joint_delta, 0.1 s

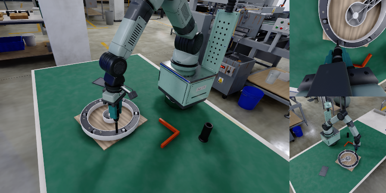R joints -17 42 -3 102 3 36 66, 479 94 162, 0 0 -100, -81 -59 0, 29. Camera 659 572 616, -45 -68 -58, -85 52 6

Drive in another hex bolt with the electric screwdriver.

R500504500501501497500471
